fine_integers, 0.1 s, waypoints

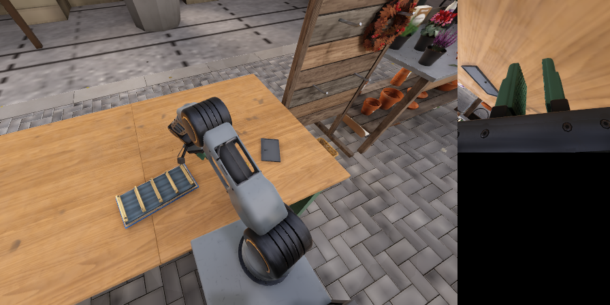R 530 37 71, -28 -40 -87, 57 66 -49, 22. Base. Camera 9 138 774, 56 -23 -79, -38 -92 0
52993,3735,7069,-10080,-27392,7377,2202,0,0,0

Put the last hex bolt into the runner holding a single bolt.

52123,-1827,7121,-4851,-27023,8123,2202,0,0,0
